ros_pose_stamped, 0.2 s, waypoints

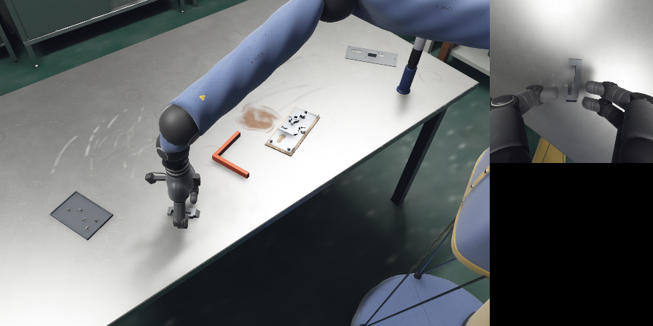R 785 318 22, -1 -1 -100, 47 -88 1, 38, tips 0 -31 158, 15 29 160, -15 29 160. Base. Camera 293 801 997, 35 -55 -76, -85 -53 0
pose: {position: {x: 0.7849, y: 0.3176, z: 0.0216}, orientation: {x: 0.970, y: 0.241, z: -0.005, w: 0.005}}
gripper: {position: 0.0377}
thumb: {thumb_x: 0.0000, thumb_y: -0.0309, thumb_z: 0.1583}
index: {index_x: 0.0152, index_y: 0.0295, index_z: 0.1598}
middle: {middle_x: -0.0152, middle_y: 0.0291, middle_z: 0.1598}
base: {forward: 0.0000, left: 0.0000, turn_left: 0.000}

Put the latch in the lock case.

pose: {position: {x: 0.7856, y: 0.3166, z: 0.0162}, orientation: {x: 0.970, y: 0.241, z: -0.004, w: 0.003}}
gripper: {position: 0.0379}
thumb: {thumb_x: 0.0000, thumb_y: -0.0312, thumb_z: 0.1582}
index: {index_x: 0.0152, index_y: 0.0291, index_z: 0.1606}
middle: {middle_x: -0.0152, middle_y: 0.0286, middle_z: 0.1599}
